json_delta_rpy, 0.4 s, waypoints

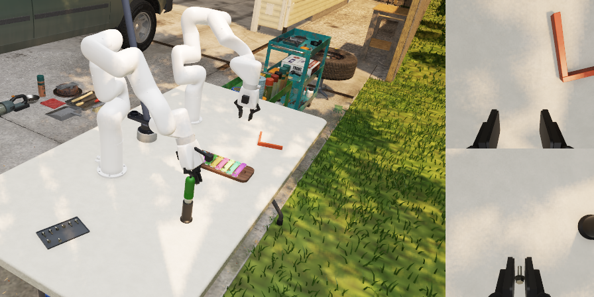R 442 -274 97, 43 -4 -90, -10 -100 0, 11. L 390 302 150, 0 0 -100, 100 4 0, 45. Camera 1058 -1475 1010, -35 80 -49, 88 46 12

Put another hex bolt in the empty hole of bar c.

{"right": {"position": {"x": 45.3, "y": 140.3, "z": 2.0}, "rotation": {"roll": 0.9, "pitch": 7.7, "yaw": 20.4}, "grip": 0.08}, "left": {"position": {"x": 0.0, "y": -0.1, "z": 0.0}}}
